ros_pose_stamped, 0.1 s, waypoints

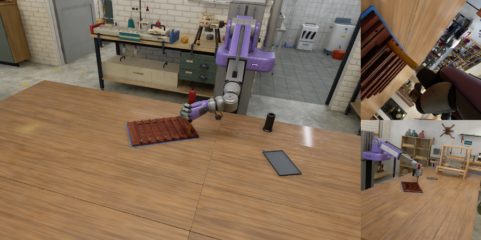R 677 -202 125, -27 -96 -11, 95 -25 -17, 0, tips 36 64 102, 19 31 74, 5 29 74, -8 26 68, -21 28 66. Base. Camera 1623 38 663, -83 -20 -52, -27 96 5
pose: {position: {x: 0.6768, y: -0.2022, z: 0.1252}, orientation: {x: 0.552, y: 0.499, z: -0.566, w: 0.354}}
gripper: {position: 0.0000}
thumb: {thumb_x: 0.0359, thumb_y: 0.0637, thumb_z: 0.1024}
index: {index_x: 0.0189, index_y: 0.0313, index_z: 0.0735}
middle: {middle_x: 0.0051, middle_y: 0.0289, middle_z: 0.0740}
ring: {ring_x: -0.0082, ring_y: 0.0262, ring_z: 0.0684}
little: {little_x: -0.0208, little_y: 0.0282, little_z: 0.0656}
base: {forward: 0.0000, left: 0.0000, turn_left: 0.000}

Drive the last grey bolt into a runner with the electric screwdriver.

pose: {position: {x: 0.6767, y: -0.2019, z: 0.1238}, orientation: {x: 0.544, y: 0.501, z: -0.569, w: 0.359}}
thumb: {thumb_x: 0.0336, thumb_y: 0.0662, thumb_z: 0.1015}
index: {index_x: 0.0200, index_y: 0.0310, index_z: 0.0706}
middle: {middle_x: 0.0051, middle_y: 0.0289, middle_z: 0.0739}
ring: {ring_x: -0.0084, ring_y: 0.0257, ring_z: 0.0666}
little: {little_x: -0.0178, little_y: 0.0292, little_z: 0.0496}
base: {forward: -0.0001, left: -0.0003, turn_left: 0.000}
